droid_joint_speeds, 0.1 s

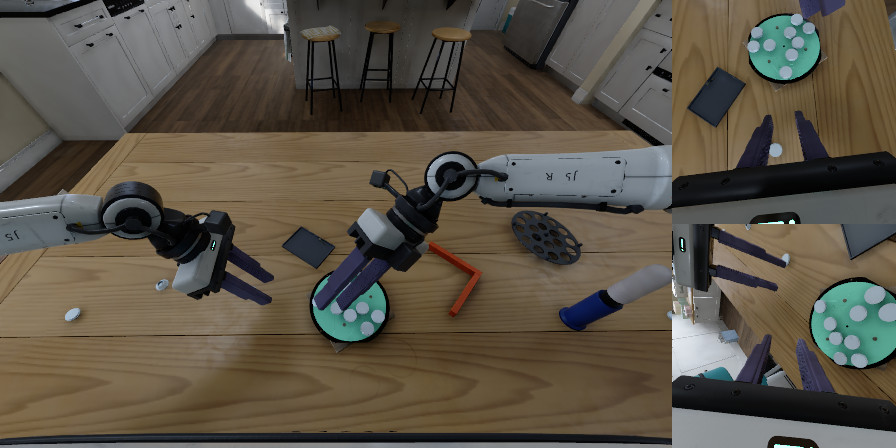R joints 90 39 -105 110 -54 51 29, 323 3 135, -35 60 -72, 26 -68 -69, 42. L joints 84 61 -103 120 -86 52 -32, 377 142 71, 1 -46 -89, -100 -7 3, 37. Torso joints 338. Base. Head 0 50. Camera 147 0 543, 64 0 -77, 0 -100 0

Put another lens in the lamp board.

[-0.21, -0.64, 0.10, -0.38, -0.57, -0.24, -0.96, 0.67, 0.14, 0.41, -0.12, -0.12, 0.10, 0.19, -0.30, 0.68, 0.006, 0.000, 0.000, 0.00, 0.00, 0.00]
